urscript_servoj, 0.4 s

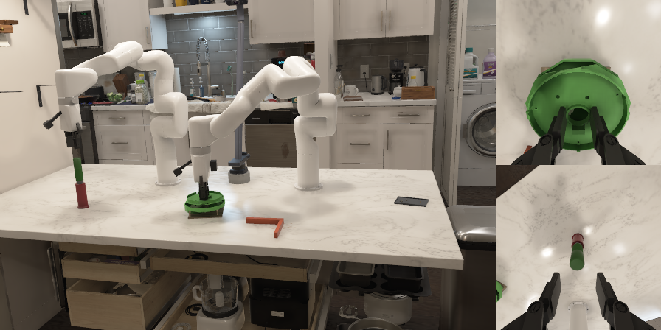R joints -11 -10 -16 120 -3 69 3, 435 -539 271, 1 0 -100, -49 -87 0, 50. L joints 167 -33 -120 119 -37 50 -7, 429 -7 82, 0 0 -100, -97 -25 0, 34. Camera 2055 645 603, -93 -27 -24, -27 96 -5
servoj([-0.1978, -0.1721, -0.2876, 2.0935, -0.0541, 1.2128, 0.0437]) # right
rq_move(111) # right
servoj([2.9115, -0.5689, -2.0954, 2.0684, -0.6475, 0.8797, -0.1299]) # left
rq_move(157) # left

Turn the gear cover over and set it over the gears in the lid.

servoj([2.9169, -0.5758, -2.1028, 2.0682, -0.6555, 0.8746, -0.1251]) # left
rq_move(180) # left
